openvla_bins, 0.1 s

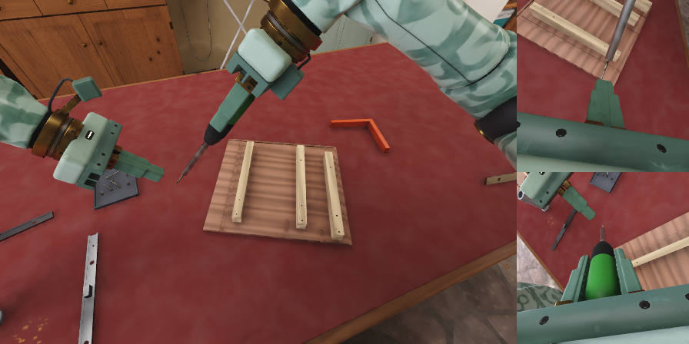R -47 -80 323, -61 57 55, 29 -49 82, 30. L -182 2 392, 71 38 60, 18 71 -68, 0. Base. Head -8 50. Camera 1208, 0 -64 -77

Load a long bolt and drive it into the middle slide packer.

140 128 126 124 146 126 47 140 131 128 113 118 121 0 128 128 128 128 128
